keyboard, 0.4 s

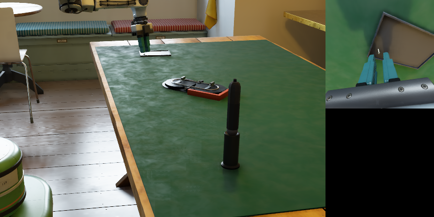R -82 548 2338, 15 97 -20, 79 0 61, 18. Base. Camera 578, 0 34 94, 100 0 0

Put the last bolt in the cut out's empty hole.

> d2 f6 w1 e1 x8
